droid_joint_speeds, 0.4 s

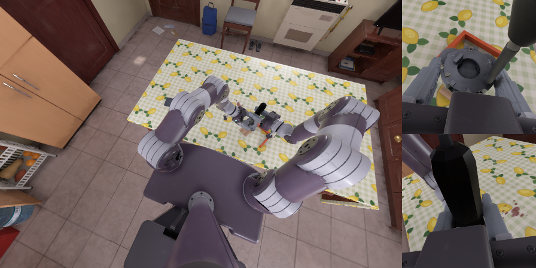R joints 22 34 51 88 -84 -74 8, 461 -120 259, 47 84 -25, 87 -49 -3, 38. L joints -18 71 25 64 -83 -55 23, 474 -140 118, 2 -87 -49, -100 -2 0, 80. Torso joints 808. Base. Camera -4 19 898, 35 13 -93, 35 -94 0

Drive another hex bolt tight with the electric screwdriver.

[0.00, 0.02, 0.00, -0.01, 0.00, 0.00, -0.01, 0.70, 0.00, 0.00, 0.00, 0.00, 0.00, 0.00, 0.00, 0.24, 0.000, 0.000, 0.000, 0.000]
